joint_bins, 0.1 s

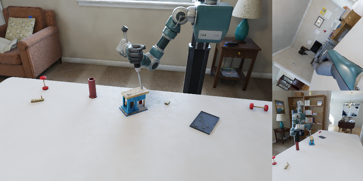R joints 6 27 35 107 99 -60 40, 513 -318 313, 35 93 13, 93 -36 4, 0, tips 35 65 102, 21 41 65, 5 39 66, -9 33 65, -22 29 64. Torso joints 650. Base. Camera 1442 -235 662, -85 -12 -51, -15 99 1

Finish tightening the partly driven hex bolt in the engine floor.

128 130 126 129 125 128 130 0 128 128 128 128 128 128 128 128 128 128 128 128 128 128 128 128 128 128 128
